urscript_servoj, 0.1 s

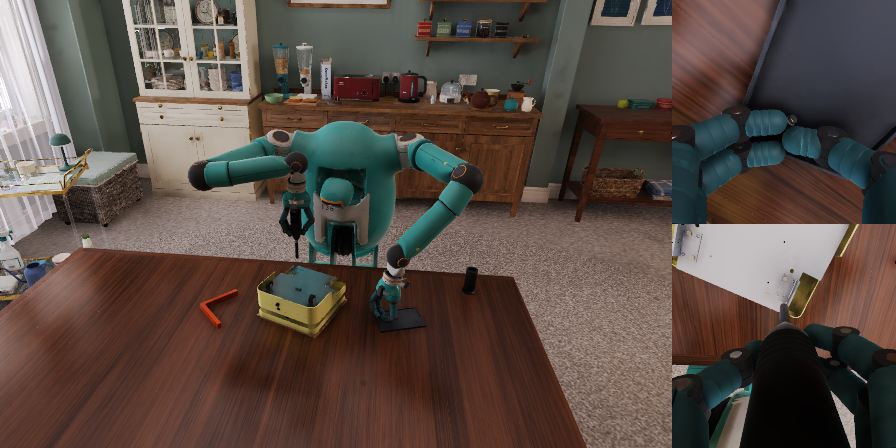R joints 79 56 -55 137 -85 100 3, 279 -133 234, -1 -2 -100, 8 -100 2, 21, tips 0 -19 146, 12 22 146, -12 17 146. L joints 93 50 -119 102 90 -35 -74, 414 155 4, 2 -17 -99, 79 61 -9, 0, tips 0 8 129, 12 -6 131, -12 -6 131. Torso joints 486. Base. Camera 1551 108 922, -89 -8 -46, -9 100 1
servoj([1.3707, 0.9721, -0.9657, 2.3987, -1.4766, 1.7522, 0.0506]) # right
rq_move(212) # right
set_thumb([0.000, -0.019, 0.146]) # right
set_index([0.012, 0.022, 0.146]) # right
set_middle([-0.012, 0.017, 0.146]) # right
servoj([1.6315, 0.8656, -2.0774, 1.7775, 1.5675, -0.6064, -1.2866]) # left
rq_move(255) # left
set_thumb([0.000, 0.008, 0.129]) # left
set_index([0.012, -0.006, 0.131]) # left
set_middle([-0.012, -0.006, 0.131]) # left
set_torso([0.486])
set_base([0.000, 0.000, 0.0000])

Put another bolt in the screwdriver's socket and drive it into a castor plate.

servoj([1.3727, 0.9719, -0.9644, 2.3982, -1.4739, 1.7534, 0.0512]) # right
rq_move(242) # right
set_thumb([0.000, 0.011, 0.131]) # right
set_index([0.012, -0.008, 0.131]) # right
set_middle([-0.012, -0.003, 0.138]) # right
servoj([1.6303, 0.8647, -2.0776, 1.7762, 1.5670, -0.6057, -1.2868]) # left
set_thumb([0.000, 0.007, 0.129]) # left
set_index([0.012, -0.005, 0.131]) # left
set_middle([-0.012, -0.005, 0.130]) # left
